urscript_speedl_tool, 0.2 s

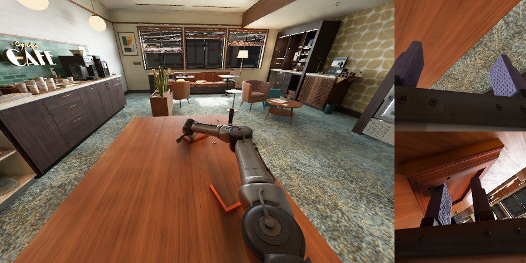R -54 489 837, -6 75 66, -81 -42 41, 30. L -431 393 -345, 0 100 0, -83 0 -55, 94. Base. Head -84 29. Camera 532, 0 48 88, 100 0 0

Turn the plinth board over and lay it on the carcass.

speedl(in_tool([0.068, -0.016, -0.051, 0.08, 0.10, 0.00]), a=5) # right
rq_move(173) # right
speedl(in_tool([0.000, 0.000, 0.000, 0.00, 0.00, 0.00]), a=5) # left
rq_move(0) # left
set_base([0.000, 0.000, 0.00])
set_head([0.00, 0.00])
